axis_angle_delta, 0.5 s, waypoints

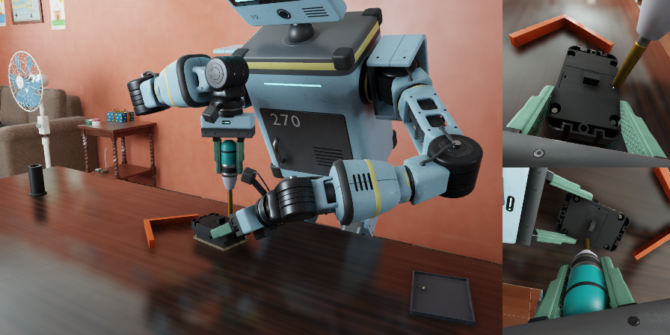R 451 4 162, -2 -1 -100, 44 -90 0, 35. L 485 30 37, -13 -86 -50, -99 15 0, 74. Base. Camera 1237 604 414, -80 -55 -25, -57 82 -1

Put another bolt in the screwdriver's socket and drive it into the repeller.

right position: 0.0 0.0 -0.5; rotation: 0.96 -0.01 -0.28 0.2; gripper: 0.0
left position: 0.0 0.0 0.0; rotation: 0.68 -0.13 -0.72 0.1; gripper: 6.4
